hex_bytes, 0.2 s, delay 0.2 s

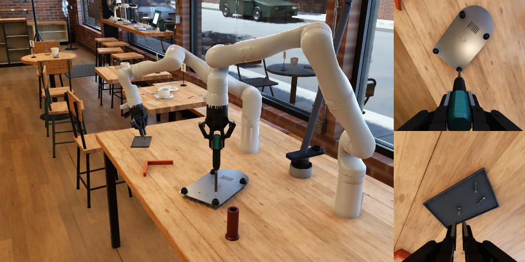R -287 746 2002, 24 96 -14, 51 0 86, 10. L 72 540 1332, 1 100 0, 100 -1 6, 27. Camera 1576, 0 35 94, 100 0 0

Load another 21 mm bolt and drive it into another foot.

800800800800800800E207FF800832800800800CBA
